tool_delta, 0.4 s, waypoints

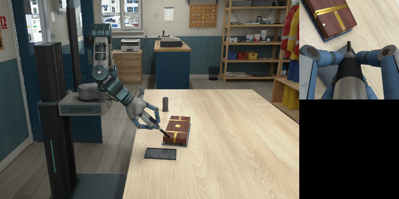R 11 471 1120, 66 74 9, 16 -2 -99, 24, tips 0 -27 155, 28 0 156, 0 16 156, -15 0 156. Base. Camera 1374, 0 30 95, 100 1 0

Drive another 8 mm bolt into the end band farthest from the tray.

R585376537507463477485t500528485i460489474m498469478r535490473
